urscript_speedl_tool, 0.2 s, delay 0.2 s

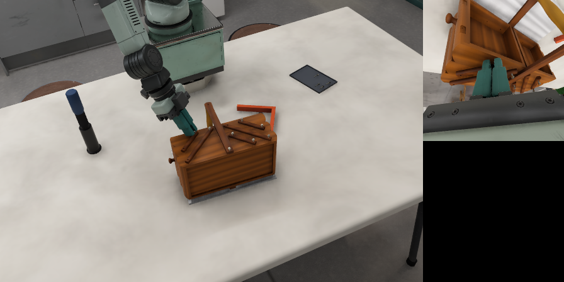R -117 748 800, 42 89 -18, 46 -4 89, 6. Camera 920, -5 70 71, 100 8 0

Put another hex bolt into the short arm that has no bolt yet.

speedl(in_tool([0.000, 0.000, 0.000, 0.00, 0.00, 0.00]), a=5)
rq_move(198)
